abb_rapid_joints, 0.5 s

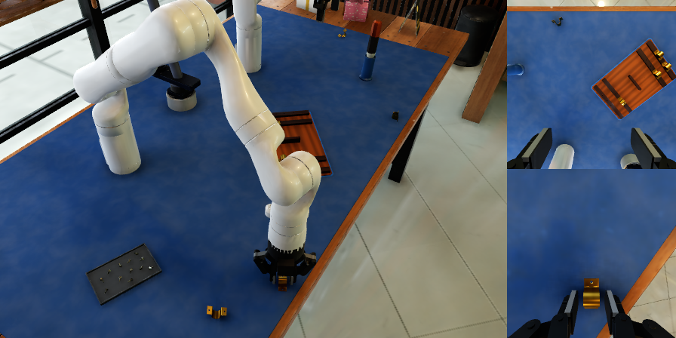R joints -6 55 4 72 -4 54 131, 650 -415 793, 0 0 -100, 87 50 0, 32. L joints -4 11 -31 87 6 83 154, 415 198 1113, 0 0 -100, 0 -100 0, 85. Camera 875 -877 1617, -40 60 -70, 83 55 0
T_ROB_R: MoveAbsJ [-6.5,54.7,3.6,71.8,-3.7,53.7,130.8], vmax, fine, tool0;
T_ROB_R: g_MoveTo 31.7;
T_ROB_L: MoveAbsJ [-4.5,11.2,-30.6,87.3,5.7,83.0,153.7], vmax, fine, tool0;
T_ROB_L: g_MoveTo 85.4;

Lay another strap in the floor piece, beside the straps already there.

T_ROB_R: MoveAbsJ [-6.6,54.7,3.5,71.7,-3.6,53.8,131.2], vmax, fine, tool0;
T_ROB_R: g_MoveTo 12.7;
